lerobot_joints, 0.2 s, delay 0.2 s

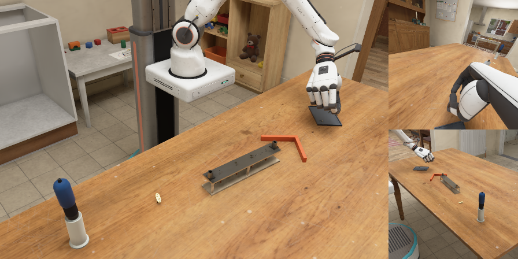R joints -34 33 103 -84 69 140, 676 175 83, 45 -2 -89, 26 -95 15, 0, tips 24 56 155, 26 75 157, 9 62 97, -15 59 86, -30 57 78. Torso joints 448. Base. Camera 1113 -949 717, -61 58 -55, 68 73 1
{"j1.pos": -33.8, "j2.pos": 32.5, "j3.pos": 103.4, "j4.pos": -84.2, "j5.pos": 68.6, "j6.pos": 140.2, "grip.pos": 0, "thumb_x.pos": 24.3, "thumb_y.pos": 55.5, "thumb_z.pos": 154.6, "index_x.pos": 26.3, "index_y.pos": 75.4, "index_z.pos": 156.9, "middle_x.pos": 9.3, "middle_y.pos": 61.9, "middle_z.pos": 96.9, "ring_x.pos": -14.5, "ring_y.pos": 58.5, "ring_z.pos": 85.9, "little_x.pos": -30.4, "little_y.pos": 56.8, "little_z.pos": 77.8, "t1.pos": 448.0, "forward.pos": 0.0, "left.pos": 0.0, "turn_left.pos": 0.0}

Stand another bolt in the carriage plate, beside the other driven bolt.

{"j1.pos": -24.8, "j2.pos": 21.4, "j3.pos": 117.1, "j4.pos": -90.7, "j5.pos": 52.3, "j6.pos": 134.1, "grip.pos": 0, "thumb_x.pos": 24.6, "thumb_y.pos": 57.4, "thumb_z.pos": 153.3, "index_x.pos": 26.6, "index_y.pos": 73.7, "index_z.pos": 155.8, "middle_x.pos": 9.1, "middle_y.pos": 61.9, "middle_z.pos": 97.4, "ring_x.pos": -14.8, "ring_y.pos": 58.8, "ring_z.pos": 85.7, "little_x.pos": -29.9, "little_y.pos": 56.7, "little_z.pos": 77.7, "t1.pos": 448.0, "forward.pos": -0.1, "left.pos": 0.2, "turn_left.pos": 0.0}
